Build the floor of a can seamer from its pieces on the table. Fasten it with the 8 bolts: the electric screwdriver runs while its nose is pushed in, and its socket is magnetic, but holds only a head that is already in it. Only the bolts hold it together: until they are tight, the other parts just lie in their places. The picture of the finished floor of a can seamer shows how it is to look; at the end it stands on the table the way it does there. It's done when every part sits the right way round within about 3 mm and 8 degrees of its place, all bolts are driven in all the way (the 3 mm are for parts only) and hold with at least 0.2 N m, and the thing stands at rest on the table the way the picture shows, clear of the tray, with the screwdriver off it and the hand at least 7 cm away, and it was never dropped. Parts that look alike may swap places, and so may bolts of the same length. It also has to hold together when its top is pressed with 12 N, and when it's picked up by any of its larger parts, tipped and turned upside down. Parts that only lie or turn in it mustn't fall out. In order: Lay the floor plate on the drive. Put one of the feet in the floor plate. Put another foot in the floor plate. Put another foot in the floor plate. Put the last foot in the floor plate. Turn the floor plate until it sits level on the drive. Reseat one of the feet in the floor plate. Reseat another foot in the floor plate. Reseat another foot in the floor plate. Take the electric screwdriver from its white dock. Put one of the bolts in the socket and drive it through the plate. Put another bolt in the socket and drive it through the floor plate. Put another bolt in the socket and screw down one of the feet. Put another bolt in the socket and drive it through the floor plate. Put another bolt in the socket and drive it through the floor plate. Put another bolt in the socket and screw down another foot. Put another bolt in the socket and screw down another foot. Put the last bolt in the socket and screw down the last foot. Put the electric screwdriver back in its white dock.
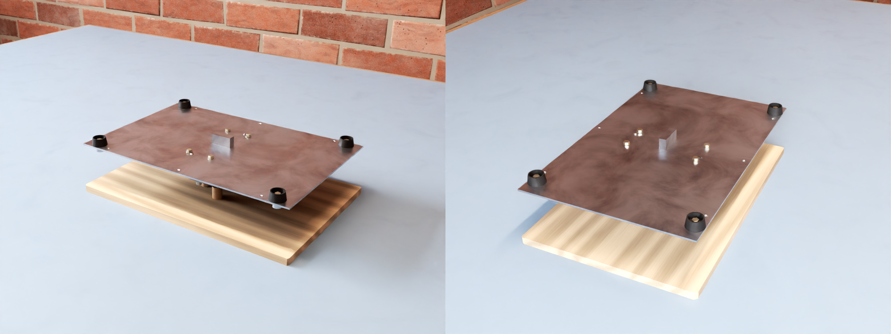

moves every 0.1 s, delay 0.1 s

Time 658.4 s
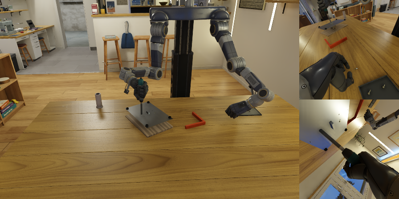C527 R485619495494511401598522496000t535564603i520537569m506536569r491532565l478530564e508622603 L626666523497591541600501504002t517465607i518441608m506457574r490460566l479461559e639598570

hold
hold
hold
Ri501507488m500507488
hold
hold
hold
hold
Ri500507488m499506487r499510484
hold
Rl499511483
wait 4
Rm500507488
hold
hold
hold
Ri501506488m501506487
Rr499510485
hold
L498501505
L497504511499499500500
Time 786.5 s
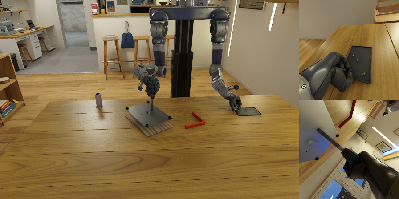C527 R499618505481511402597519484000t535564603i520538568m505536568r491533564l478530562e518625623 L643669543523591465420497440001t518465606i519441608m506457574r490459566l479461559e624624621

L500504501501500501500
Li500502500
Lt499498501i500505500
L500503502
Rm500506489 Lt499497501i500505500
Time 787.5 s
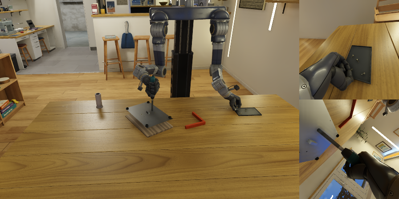C527 R499619505481511402597519484000t535564603i520538568m506536568r491533564l478530562e518625623 L643670543522591465420496440000t518461606i519448608m506457574r490459566l479461559e624625621

L500495502t500498498i501504498m500500498r500500498l500500498
Rr499509486 L500491501i501505497m500500497r500500497
Rm500506489 L500493501t501496498m500500497l500500497
L500497501m500500497r500500497
L500499501m500500497r500500497l501500498
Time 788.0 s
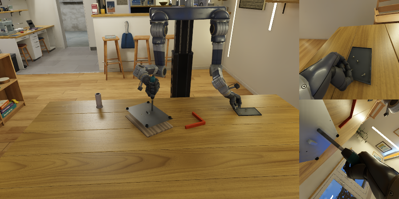C527 R499618505481511402597519483000t535564603i520538568m506536568r491533564l479531562e518625623 L643667544522591466420497440000t518461606i519449608m506457571r490459563l479460557e624625621

Rl499510485 Lm500500497l500499498
Lm500500497r500500497l500499498
Lm500500497l500500498
Lm500500497r500499498l500499498
Lm500499498r500499498l500499498
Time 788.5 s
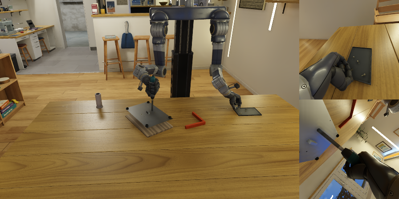C527 R499619505481511402597519483000t535564603i520538568m506536568r491533564l478530562e518625623 L643667544522591466420497440000t518461606i519449608m507457566r490460559l479460554e624624621

Lm500499498
Rm499506489 Lr500499499
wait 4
Rm500506489 L499500500
L493499495500505500500
R500499501l499510486 L486498488500512500500
R500493501 L484499486500523499500
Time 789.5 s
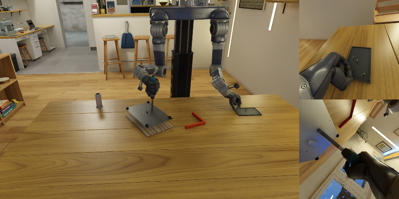C527 R499619505481511402597519483000t535564603i520538568m505536568r491533564l478530562e518625623 L641667542520591465417497445000t518461606i519449608m507456564r490458557l478459552e624624620

R500485501 L486500489500532499500
R507476506500497502500 L490499492500536500500
R517475511500492505500m501506489 L493499494499538500500
R529486515500488508500 L495500495499538500500
R538500517500485510500 L496500495499538500500
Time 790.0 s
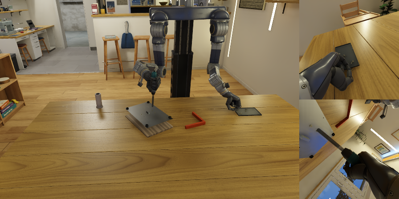C527 R504610508488510401597524491000t535564603i520538568m506536568r491532564l478530562e517625622 L633667536496591460400497503000t518461606i519449608m507456564r490458557l478459552e620624637

R541508518499483511500 L497500495499538500500
R542509519498482511500 L497500496499537499500
R540509519498482510500 L498499496499536499500
R540509519497483510500 L498498496499535500500
R538508518496483509500 L498498496499534500500
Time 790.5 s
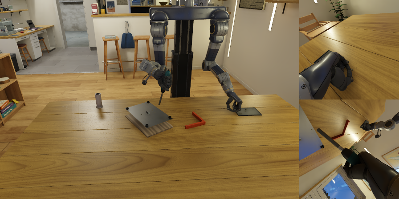C527 R528614517518507402588543519000t535564603i520538568m506536568r491532564l478530562e519624629 L630667533472592471425498566000t518461606i519449608m507456564r490458557l478459552e617622644

R537508519496483508500m500507489 L499499495499534500500t501496498
R537508519495482508500 L498500495499535500500
R538510521493481508500 L497499495499536500500
R539510522492480508500l499510485 L496498495499537500500
R539511522491479508500 L496498495499538501500
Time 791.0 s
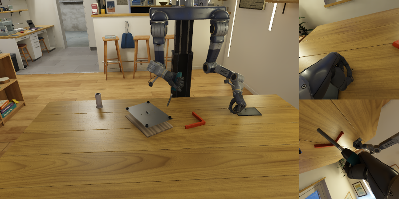C527 R550620528549501413570560540000t535564603i520538568m506536568r491532564l478530562e519624634 L629667531460592493481499598000t518461606i519449608m507456564r490458557l478459552e619624631

R539511522490479507500m499507490 L496499495499538501500
R539512523489478506500 L496499496499538500500
R537513523487478506500 L496499496499537500500
R536513523485477506500 L496500496499536500500
R536514523484476506500 L496502497499531500500
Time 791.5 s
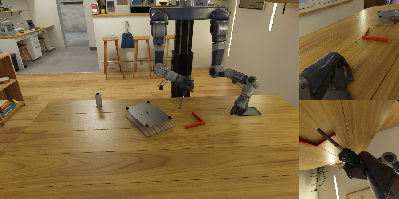C527 R572626541580492440543577547000t535564603i520538568m505537568r491533564l478530562e517623634 L627667529464591520549500587000t518461606i519449608m507456564r490458557l478459552e627622606

R536515523484475505500 L497506499500523500500
R535515523483475505500 L498508500500514500500i501503499
R533515522483474505500m500506489 L499508500
R530516520483474505500 L500506501
R528517518484473504500 Lt501495498i500504498
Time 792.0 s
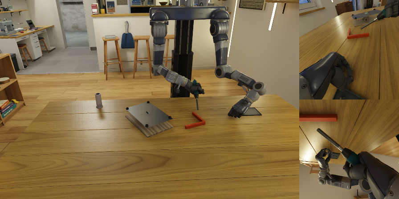C527 R592635555598487487516593533000t535564603i520538568m505537568r491533564l478530562e515625625 L626671529471591529573501568000t519461606i520449608m507456564r490458557l478459552e630619598

R526518517485473504500i501507489
R525517515487472504500
R522518516489471504500
R516520520491471504500
R511522520494475505500
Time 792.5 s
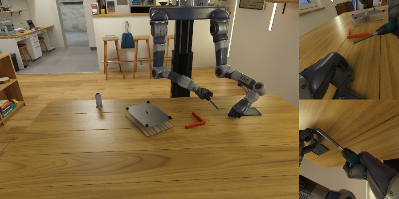C527 R606646566591496542499599512000t535564603i520538568m505536568r491532564l478530562e517623606 L626671529471591529573501568000t519461606i519449608m507456564r490458557l478459552e630619598

R508523511496483504500m501506489 Lt499496498
R507522502498491502500r499510486
R506517497499496501500 L499502501
R505511496
R503507497
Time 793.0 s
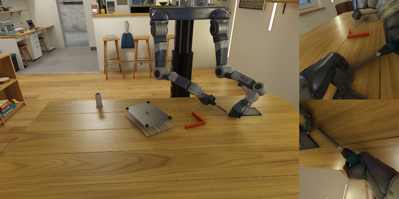C527 R610657570579501562493600507000t535564603i520538568m506536568r491533564l478530562e521620596 L626671529472591529573501568000t519460606i519450607m507456564r490458557l478459552e630619598

R501504499l500511486
R500502500499501501500m500507490
hold
hold
hold
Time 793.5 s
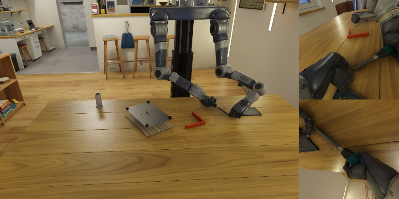C527 R610659569579502561493600506000t535564603i520538568m506537568r491533564l479531562e521620596 L626671529472591529573501568000t519460606i519450607m507456564r490458557l478459552e630619598

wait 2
Rl499510486
Rm499507490
R499499501 L500501501i501503498
R496495504 L504495502500496497500t499498499i500501499m500500502r500500501l500500501
R492489508 L510489503499491494500t498502500i499496500m500502504r500500504
R490481512l499510486 L518488505499484491500t499505500i499492501m500501509r500503505l500501504
R488476514 L526490506499479487500i499492501r500502507
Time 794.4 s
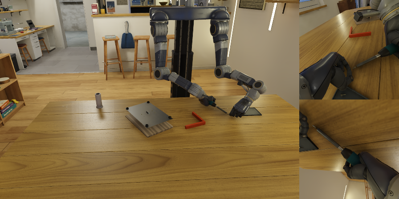C527 R608656571579502561492600507000t535564603i520538568m505537568r491533564l478531562e519622600 L630668529475593526566497575000t518460606i519448607m507457567r490458559l478459553e629621603

R490478512 L529493506500477485500r500501505
R493484508 L529494504500476485500t500502500m500500502l500500502
R496491504m500506489 L529494503501476485500m499500502
L530494504503476485500r500500501l500500502
L529494504505476485500
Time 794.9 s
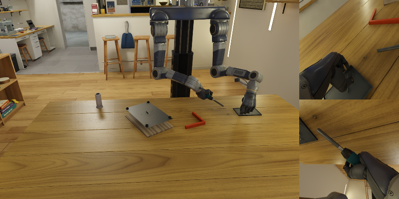C527 R605648575579502561492599507000t535564603i520538568m505537568r491533564l478530562e517623604 L646665531491598519525484596001t517465606i518441608m506457574r490460565l478460557e625624613

L528494503505477486500
L524495503504480488500l501501502
Rm501507490 L518496502504485491500
L509497501502492494500l500501501
hold
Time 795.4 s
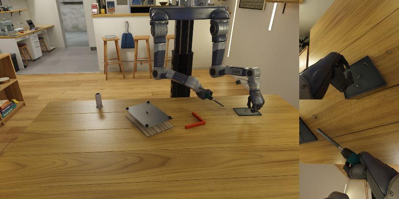C527 R605648575579502561493599507000t535564603i520538568m506537568r491533564l478530562e517623604 L660662532503597526485475596002t517466606i518441608m506457574r490460566l479461560e625624612

R499499501499500501500
hold
L500499501l501500500
hold
Rm500506490
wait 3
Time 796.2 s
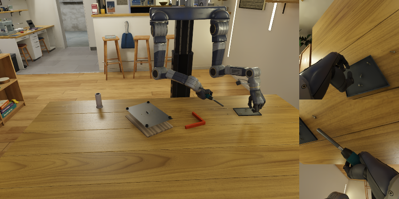C527 R605648575579502561492599506000t535564603i520538568m505537568r491533564l478530562e517623604 L660662532504597526484475596002t518466606i518441608m506457574r490460566l479461560e625624612

hold
Rm499506490
hold
hold
hold
Ri500507489
hold
hold
hold
Rm500506489
hold
hold
hold
Rm501507490
Ri501507489
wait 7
Rm500506489
Ri501507490
hold
hold
hold
Rm499507490
hold
hold
hold
hold
hold
Rm500506489
Ri501506489
L495499500499503502500
L487500500498509506500
L478501499496516511500
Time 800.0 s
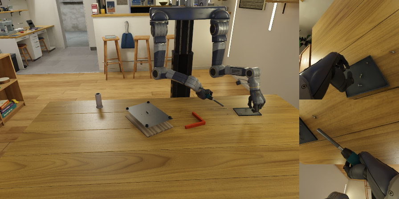C527 R605648575579502561492599506000t535564603i520538568m505536568r491533564l478530562e517623604 L659662532503597525488476596002t518466606i518441608m506457574r490460566l479461560e625624613

L471502498494522515500
Rm501507490 L466502497493525517500
L465502497494526518500
L466502496497526519500
L466503495499526519500
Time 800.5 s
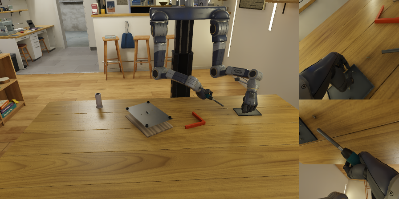C527 R605648575579502561492599506000t535564603i520538568m506537568r491533564l478530562e517623604 L641664530484597518536489593002t518466606i518441608m506457574r490460566l479461560e626623609

L470503496499522517500
L478503498500516512500
L487502499500510507500
Rm500506490 L494501500
L498500501
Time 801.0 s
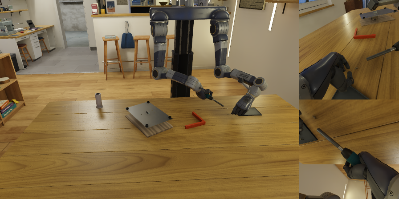C527 R605648575579502561492599506000t535564603i520538568m506537568r491533564l478530562e517623604 L629666529469592526564500577002t518466606i518441608m506457574r490460566l479461560e630620601

hold
hold
hold
Rm499506490l500511486
hold
hold
Rl499510486
Rr500510487
hold
hold
hold
Rm500506489l499510486
Rr499510486
hold
hold
hold
Rm501507490
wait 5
Rm500506490
hold
L497500502
